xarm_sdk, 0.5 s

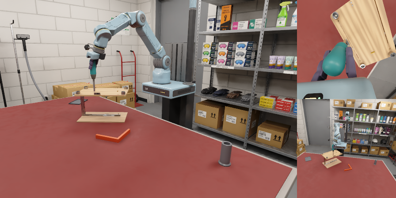R 677 35 341, 17 -30 -94, -87 -49 0, 34. Base. Camera 1227 1086 450, -66 -70 -26, -73 68 1
arm.set_servo_cartesian([677.0, 35.1, 340.8, -179.9, -20.0, -60.6])
arm.set_gripper_position(403)
base.move(0.0, 0.0, 0.0)

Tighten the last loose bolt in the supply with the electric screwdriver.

arm.set_servo_cartesian([678.0, 46.0, 349.5, -179.9, -20.0, -60.7])
arm.set_gripper_position(0)
